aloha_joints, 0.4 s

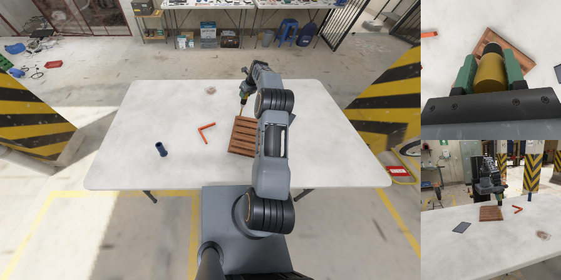R joints 8 56 52 10 60 140, 708 -68 213, 22 11 -97, 47 -89 1, 37. Torso joints 518. Base. Camera 10 164 773, 55 -2 -83, -3 -100 0
[0.147, 0.983, 0.907, 0.172, 1.039, 2.441, 0.40, 0.518, 0.000, 0.000, 0.000]

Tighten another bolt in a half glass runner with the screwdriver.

[0.148, 0.989, 0.907, 0.175, 1.035, 2.439, 0.30, 0.518, 0.000, 0.000, 0.000]
